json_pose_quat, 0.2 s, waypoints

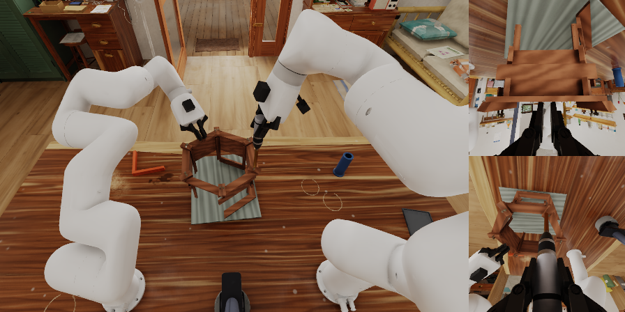R 377 -91 377, -7 34 -94, -98 -17 1, 30. L 533 102 201, -69 -47 -55, 56 -83 1, 11. Camera -84 -3 804, 64 -2 -77, -4 -100 0
{"right": {"position": [0.377, -0.091, 0.377], "rotation": [0.110, -0.754, 0.633, 0.136], "gripper": 0.030}, "left": {"position": [0.533, 0.102, 0.201], "rotation": [0.142, 0.842, 0.253, -0.455], "gripper": 0.011}}

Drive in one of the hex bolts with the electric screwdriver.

{"right": {"position": [0.377, -0.091, 0.369], "rotation": [0.111, -0.754, 0.634, 0.135], "gripper": 0.000}, "left": {"position": [0.532, 0.103, 0.194], "rotation": [0.139, 0.841, 0.256, -0.455]}}
